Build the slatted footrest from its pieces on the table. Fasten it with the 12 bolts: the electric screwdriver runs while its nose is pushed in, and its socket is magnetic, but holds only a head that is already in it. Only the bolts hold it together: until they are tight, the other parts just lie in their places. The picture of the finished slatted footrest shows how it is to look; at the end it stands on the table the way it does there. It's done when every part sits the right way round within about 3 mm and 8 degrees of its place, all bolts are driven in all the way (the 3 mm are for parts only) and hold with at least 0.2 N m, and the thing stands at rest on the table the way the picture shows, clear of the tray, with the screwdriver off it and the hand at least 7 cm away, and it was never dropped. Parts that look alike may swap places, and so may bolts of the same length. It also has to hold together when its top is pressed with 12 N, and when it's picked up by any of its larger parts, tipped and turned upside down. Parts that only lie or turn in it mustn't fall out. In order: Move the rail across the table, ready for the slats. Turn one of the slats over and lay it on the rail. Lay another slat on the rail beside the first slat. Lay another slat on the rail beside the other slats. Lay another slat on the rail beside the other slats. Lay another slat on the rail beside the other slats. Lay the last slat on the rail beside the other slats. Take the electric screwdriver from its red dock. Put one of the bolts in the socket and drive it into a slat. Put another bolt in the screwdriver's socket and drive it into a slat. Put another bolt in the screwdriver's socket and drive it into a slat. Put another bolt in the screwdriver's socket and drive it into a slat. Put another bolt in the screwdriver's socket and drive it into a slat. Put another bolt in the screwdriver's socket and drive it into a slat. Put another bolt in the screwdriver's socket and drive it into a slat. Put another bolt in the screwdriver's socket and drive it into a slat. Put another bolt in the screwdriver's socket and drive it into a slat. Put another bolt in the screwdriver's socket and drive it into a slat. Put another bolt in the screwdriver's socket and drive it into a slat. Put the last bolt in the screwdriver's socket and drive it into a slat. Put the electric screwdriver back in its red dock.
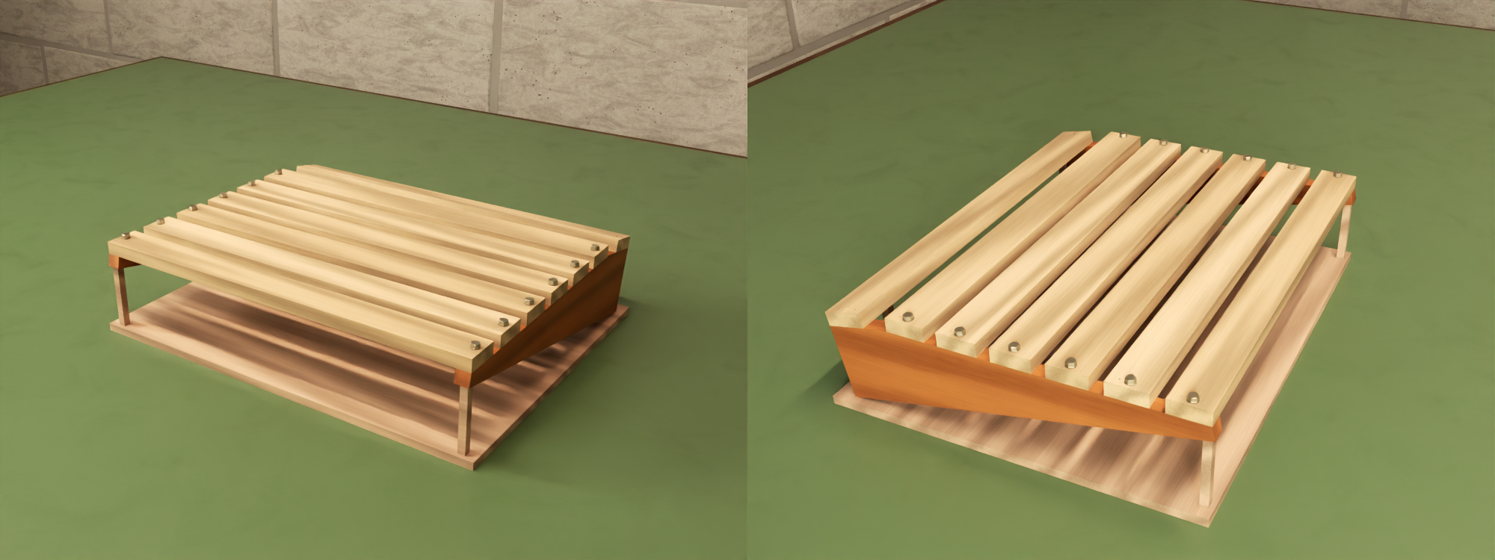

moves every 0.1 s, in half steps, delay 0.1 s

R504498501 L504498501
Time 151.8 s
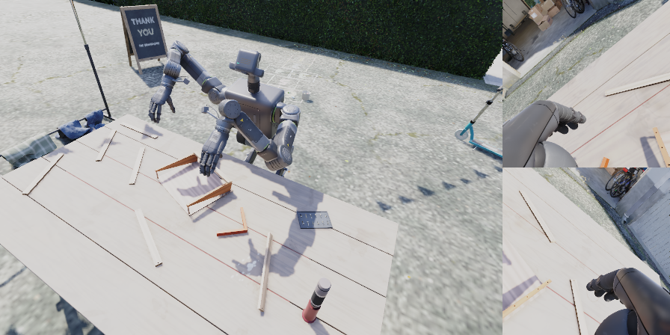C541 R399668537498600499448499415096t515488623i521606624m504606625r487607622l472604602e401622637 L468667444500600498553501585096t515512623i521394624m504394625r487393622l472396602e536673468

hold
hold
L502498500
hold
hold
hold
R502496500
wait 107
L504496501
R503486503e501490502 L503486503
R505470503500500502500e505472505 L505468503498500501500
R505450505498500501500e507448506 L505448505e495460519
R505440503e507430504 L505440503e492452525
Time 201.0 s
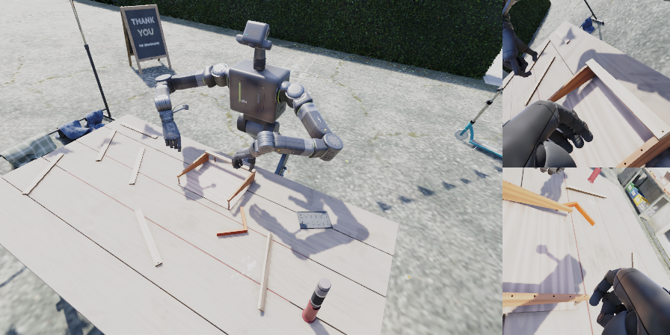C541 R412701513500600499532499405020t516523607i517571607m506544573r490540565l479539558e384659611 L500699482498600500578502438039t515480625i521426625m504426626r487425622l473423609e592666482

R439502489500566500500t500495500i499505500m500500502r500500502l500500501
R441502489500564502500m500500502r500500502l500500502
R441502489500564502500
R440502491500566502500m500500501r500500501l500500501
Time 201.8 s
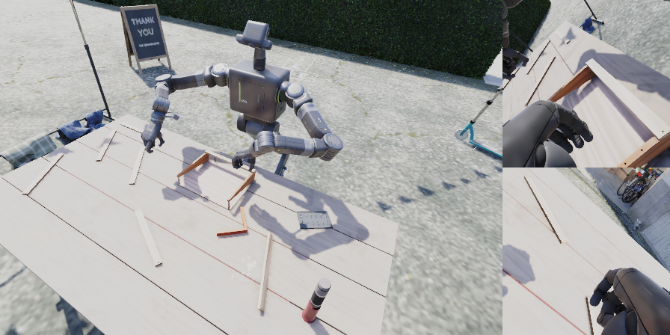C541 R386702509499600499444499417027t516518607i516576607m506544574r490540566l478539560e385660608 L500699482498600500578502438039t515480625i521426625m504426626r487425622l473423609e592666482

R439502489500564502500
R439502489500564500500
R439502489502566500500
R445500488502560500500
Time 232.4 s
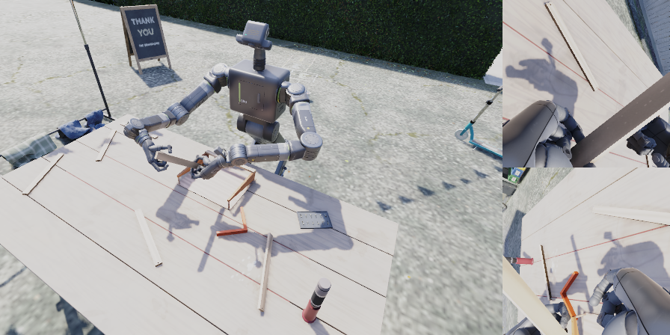C541 R421681468599513491484569429028t517517607i516576608m506544574r490540566l479539560e409677561 L444688464420520556532436570012t518472606i518436608m506455563r490457556l478459551e568659474

R477506527494454540500 L527520501450522471500
R479506528494456540500 L524520502450522471500e492460492
R479506528494454540500 L524516502450522471500
R479508528494454540500 L525518506452524471500t499493497
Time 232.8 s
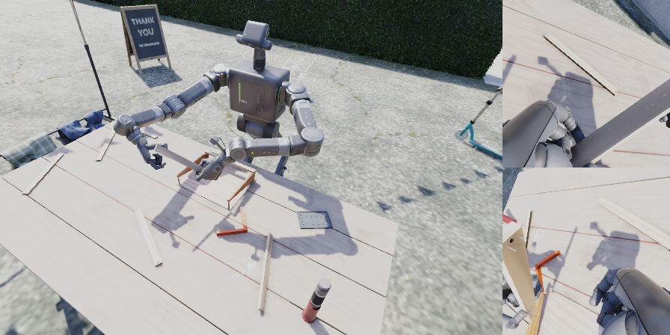C541 R415685475588542523491562422028t517517607i516576608m506544574r490540566l479539560e409659551 L451694463438558553534459585012t517472606i518436608m506455563r490457556l478459551e568650472

R479506528492454541500 L527518507452524471500
R480510532492454541500 L527522507450522471500
R482510532492454539500 L525522506450522471500e486470499
R483508535494454540500 L525522506450522471500
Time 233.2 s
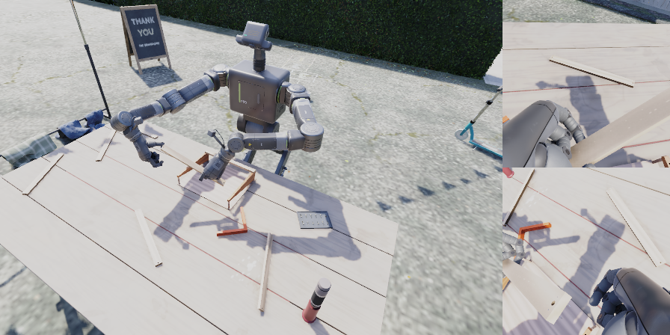C541 R409688481562564545501557418028t517517607i516576608m506544574r490540566l479539560e410653549 L457699463459584536541481589011t516472606i518436608m506455563r490457556l478459551e566645472

R483508533494456540500 L523526506455520474500
R485514535494456540500 L519532507460518478500
R483512533494456540500 L515536506471514483500t501494497
R483512533495456538500 L509536504480508489500
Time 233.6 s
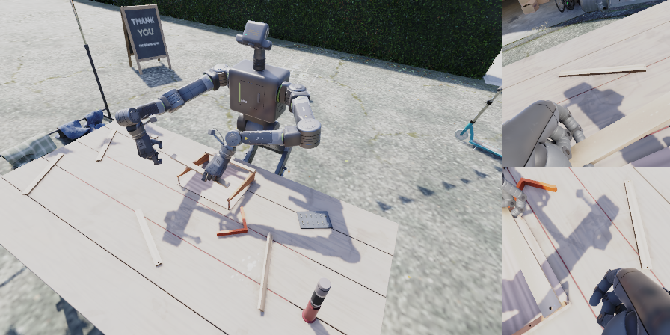C541 R404691488526579556511555417028t517517607i516576608m506544574r490540566l479539560e406656553 L461705463478597513552500585011t516472606i518436608m506455563r490457556l478459551e563643472

R486508532496458534500 L505534503489504493500
R489508528495464530500 L503526503
R491504520496474524500 L504514501
R494504515498482516500
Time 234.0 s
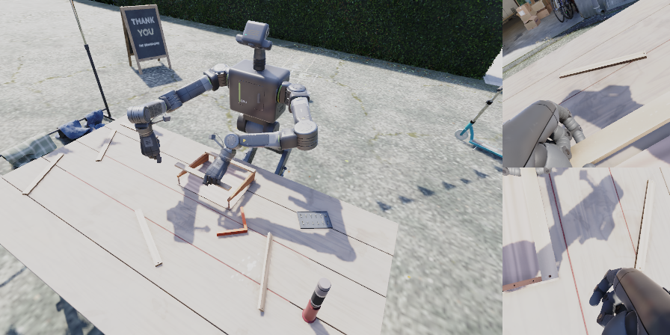C541 R400692492495583556520556419028t517517607i516576608m506544574r490540566l479539560e403658557 L462711463483598507554503584011t517472606i518436608m506455563r490457556l478459551e561645472

R498502510498490508500
hold
hold
R502498500500500500500
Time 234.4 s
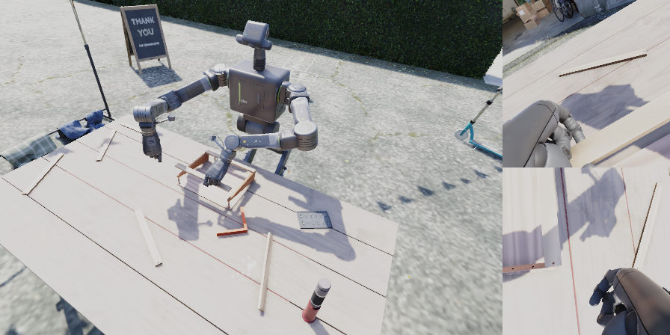C541 R399693494484583554523556420028t517517607i516576608m506544574r490540566l479539560e402660560 L463712463483598508554503584011t517472606i518436608m506455563r490457556l478459551e562646472

hold
hold
R501496502
hold
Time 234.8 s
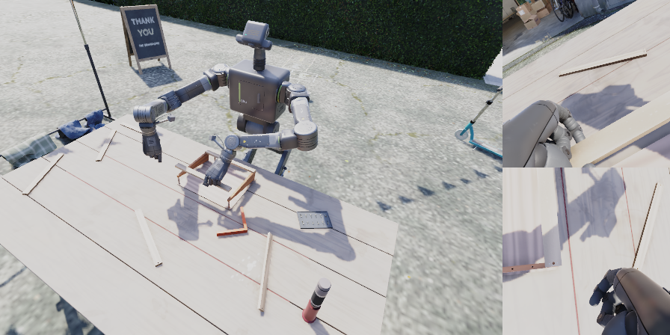C541 R399693494484583554523556420028t517517607i516576608m506544574r490540566l479539560e402660560 L463712463483598508554503584011t517472606i518436608m506455563r490457556l478459551e562646472

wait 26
Li502511494
R500500502 L501500502
R497504503495498495500e492500508 L501504502498500500500
R494510507490496489500 L503512505496500501500i502510495e496502499
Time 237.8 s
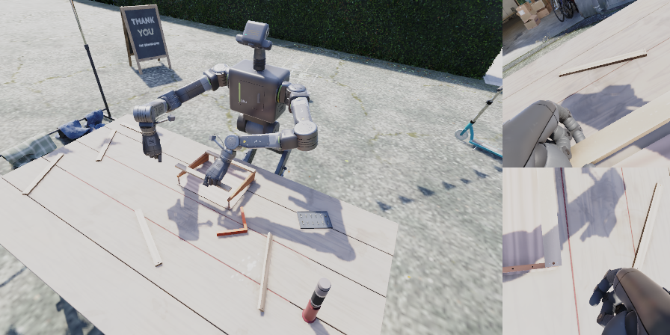C541 R399693494484583554523556420028t517517607i516576608m506544574r490540566l479539560e402660560 L463712463483598508554503584011t517472606i518436608m506455563r490457556l478459551e562646472

R487518509484494482500 L501518504
R485528511479490476500 L500520506496498501500
R481538512475488469500 L500524506496498499500
R476542513471488468500 L501524504496500499500
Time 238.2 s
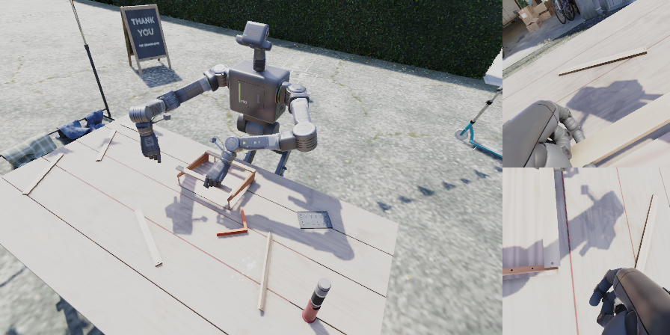C541 R397698495492589545532545417028t517517607i516576608m506544574r490540566l479539560e398663565 L463715463483598505554505584011t517472606i518436608m506455563r490457556l478459551e561647472

R474538512473490468500 L501520502497500497500
R479530509478490474500 L501514502495500495500
R488520505484492482500 L502508500494500490500
R495512503490496489500 L502506500493500488500
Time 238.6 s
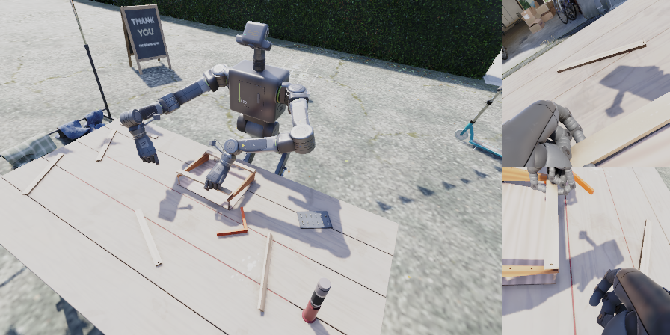C541 R393706496510596527547520414028t517517607i516576608m506544574r490540566l479539560e396671574 L463720464486599502554506584011t517472606i518436608m506455563r490457556l478459551e558650472

R500504502 L500502500491500485500
R500500502498500500500 L500502502491500485500
L502500500491500485500
L502500500493500488500
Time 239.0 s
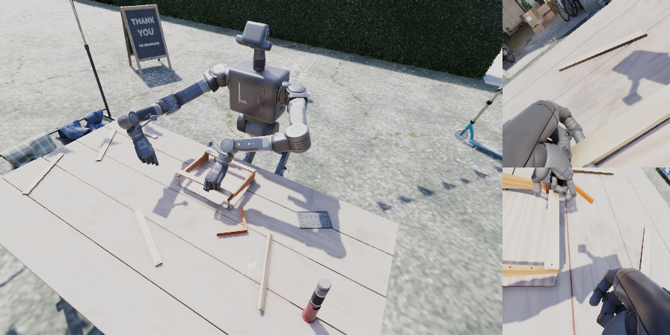C541 R392708496512596524549515414028t517517607i516576608m506544574r490540566l479539560e396672574 L463721463495600496555506584011t517472606i518436608m506455563r490457556l478459551e553649472

L502498500494500490500
hold
L502498500
hold
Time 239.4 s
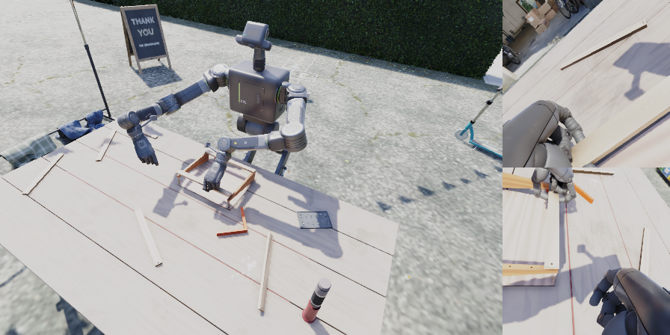C541 R392708496512596524549515414028t517517607i516576608m506544574r490540566l479539560e396672574 L463721463501600493555505584011t517472606i518436608m506455563r490457556l478459551e551648473

hold
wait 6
L503498503502498499500
L503498505505498495500e492490500
L503496505505498495500
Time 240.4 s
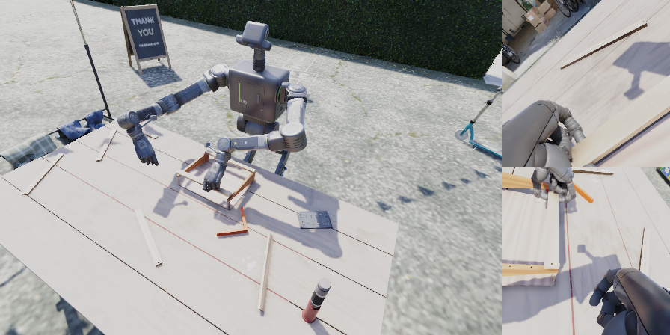C541 R392708496512596524549515414028t517517607i516576608m506544574r490540566l479539560e396672574 L464721464502600495554503584011t517472606i518436608m506455563r490457556l478459551e550648473

L501496502
hold
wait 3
L504498499
hold
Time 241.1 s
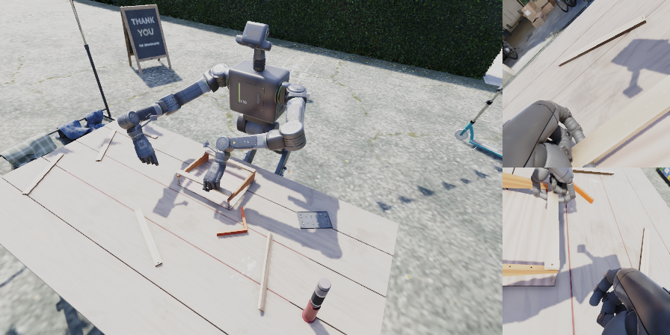C541 R392708496512596524549515414028t517517607i516576608m506544574r490540566l479539560e396672574 L464721464504600496554501584011t517472606i518436608m506455563r490457556l478459551e549647473

L506498500
hold
hold
L501498502
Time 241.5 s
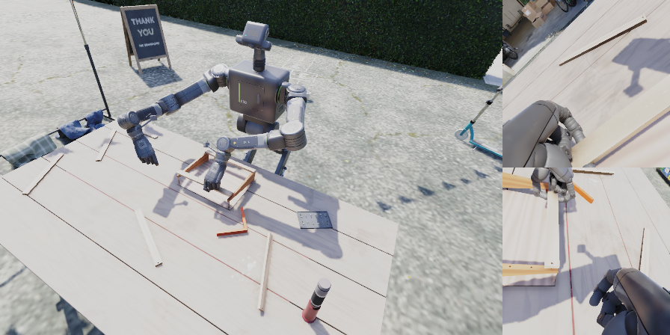C541 R392708496512596524549515414028t517517607i516576608m506544574r490540566l479539560e396672574 L464721464504600496554501584011t517472606i518436608m506455563r490457556l478459551e550647473

L499498504
hold
hold
L504498499
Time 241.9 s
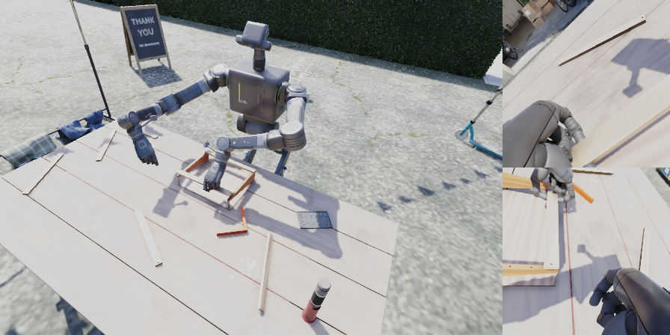C541 R392708496512596524549515414028t517517607i516576608m506544574r490540566l479539560e396672574 L464721464504600496554501584011t517472606i518436608m506455563r490457556l478459551e549647473

hold
L504498499
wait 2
L501498502
L501498502500502502500
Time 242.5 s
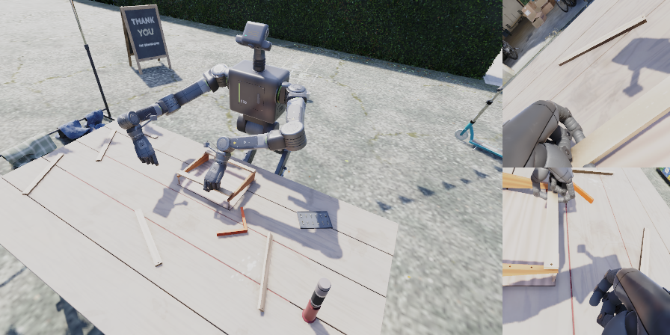C541 R392708496512596524549515414028t517517607i516576608m506544574r490540566l479539560e396672574 L464721464504600496554501584011t517472606i518436608m506455563r490457556l478459551e550647473

hold
L502496500
hold
hold
hold
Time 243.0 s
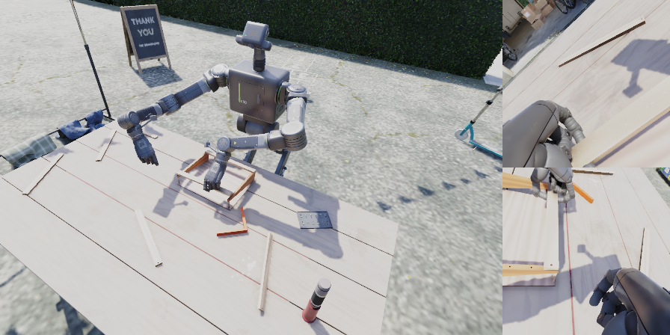C541 R392708496512596524549515414028t517517607i516576608m506544574r490540566l479539560e396672574 L464721464503600496555502584011t517472606i518436608m506455563r490457556l478459551e550647473

hold
L501498502
hold
hold
hold
L504498501
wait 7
Lt499494498
hold
Lt499494497
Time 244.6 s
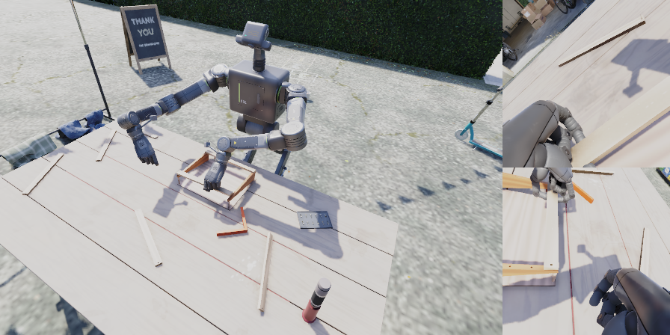C541 R392708496512596524549515414028t517517607i516576608m506544574r490540566l479539560e396672574 L464721464503600496555502584012t517472607i518436608m506455563r490457556l478459551e550647473

hold
hold
hold
hold
Lt499495498i501509496
